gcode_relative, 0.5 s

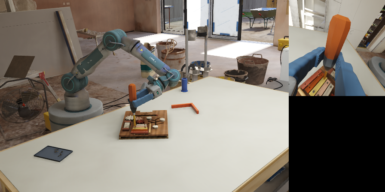R 557 14 174, -28 -90 -33, -95 30 0, 33. Base. Camera 1688 -878 713, -71 62 -34, 67 74 -5

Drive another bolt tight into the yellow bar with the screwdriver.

G91 G1 X-0.6 Y0.3 Z-4.1 A0.0 B0.0 C0.0 S19.5
